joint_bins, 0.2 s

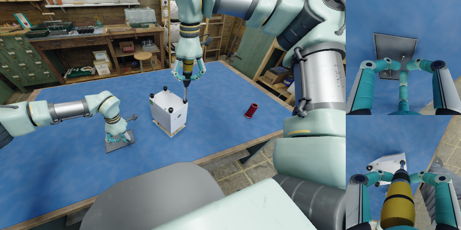R joints 121 38 -101 94 -108 121 28, 495 -218 322, 2 -4 -100, -97 25 -3, 31, tips 0 -30 134, 20 9 133, -15 9 131. L joints 90 25 -106 96 -120 93 -91, 498 115 37, -2 6 -100, -71 -70 -3, 13, tips 0 15 133, 13 -8 133, -13 -7 133. Torso joints 296. Base. Head -19 47. Camera 102 -26 571, 65 -22 -73, -32 -95 0

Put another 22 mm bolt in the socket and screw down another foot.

127 128 128 128 128 127 129 28 128 128 128 128 128 128 128 128 128 128 128 128 128 128 128 128 24 128 128 128 128 128 128 128 128 128 128 128 128 128 128 128
